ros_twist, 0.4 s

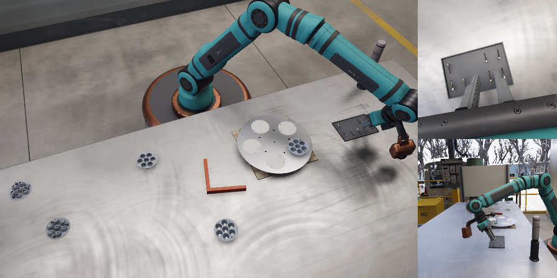R 496 667 47, -45 -14 -88, -30 95 0, 26. Base. Camera 1384 88 1046, -63 -1 -78, -2 100 0

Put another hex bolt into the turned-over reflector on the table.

twist: {linear: {x: -0.002, y: 0.001, z: -0.027}, angular: {x: -0.01, y: 0.00, z: 0.01}}
gripper: {position: 0.024}
cmd_vel: {linear: {x: 0.000, y: 0.000}, angular: {z: 0.000}}
